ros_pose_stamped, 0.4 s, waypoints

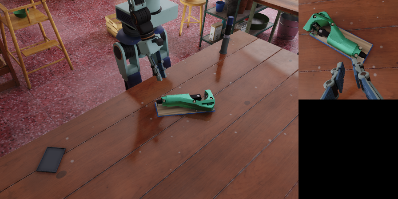R 348 -196 147, 41 7 -91, 19 -98 1, 21. Base. Camera 1040 -878 880, -55 49 -68, 66 75 0
pose: {position: {x: 0.3475, y: -0.1959, z: 0.1472}, orientation: {x: -0.973, y: -0.095, z: -0.210, w: 0.016}}
gripper: {position: 0.0212}
base: {forward: 0.0000, left: 0.0000, turn_left: 0.000}

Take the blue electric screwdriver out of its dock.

pose: {position: {x: 0.3426, y: -0.1149, z: 0.1819}, orientation: {x: -0.993, y: -0.085, z: -0.084, w: 0.006}}
gripper: {position: 0.0483}
base: {forward: -0.0001, left: 0.0003, turn_left: 0.000}
